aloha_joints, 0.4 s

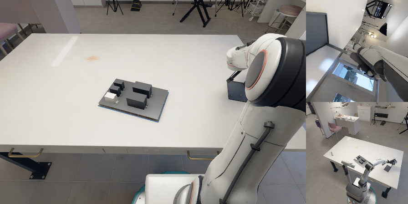R joints 21 16 107 -118 46 33, 620 -436 144, -15 -93 -33, 99 -15 -2, 0, tips 93 135 113, 30 45 97, 8 45 81, -16 45 74, -41 59 63. Torso joints 290. Base. Head 0 50. Camera 18 156 592, 64 0 -77, 0 -100 0
[0.375, 0.283, 1.868, -2.065, 0.798, 0.567, 0.00, 0.093, 0.135, 0.113, 0.030, 0.045, 0.097, 0.008, 0.045, 0.081, -0.016, 0.045, 0.074, -0.041, 0.059, 0.063, 0.290, 0.000, 0.000, 0.000, 0.000, 0.874]

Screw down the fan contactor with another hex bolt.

[0.370, 0.284, 1.870, -2.076, 0.809, 0.569, 0.00, 0.091, 0.136, 0.114, 0.030, 0.046, 0.093, 0.008, 0.049, 0.081, -0.016, 0.048, 0.071, -0.041, 0.059, 0.064, 0.290, 0.000, 0.000, 0.000, 0.001, 0.875]
